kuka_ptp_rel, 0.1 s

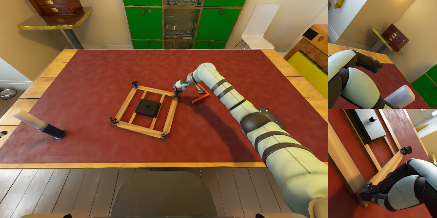R joints 59 30 -31 71 96 -81 -34, 612 -90 47, 19 1 -98, 12 99 3, 0, tips 12 36 104, 17 44 105, 3 44 105. L joints -55 50 40 120 37 12 118, 314 548 207, 88 -48 -4, -48 -87 9, 81, tips 13 11 103, 18 -89 104, 3 -90 105. Torso joints 194. Base. Head 0 46. Camera 167 2 540, 55 0 -84, 0 -100 0

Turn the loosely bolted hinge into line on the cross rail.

R: PTP_REL {A1 -1.39, A2 0.47, A3 0.05, A4 2.68, A5 -2.34, A6 1.65, A7 -0.19}
R: SET_middle({middle_x 0.0, middle_y -1.1, middle_z -0.3})
